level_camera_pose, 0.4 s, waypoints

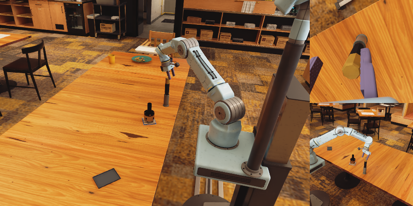R 133 635 1488, 32 93 -17, -46 0 -89, 60. Base. Camera 881, 2 49 87, 100 -4 0
R533659622532593483454500411060 B500500500

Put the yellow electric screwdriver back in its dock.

R542652617532593483454500411060
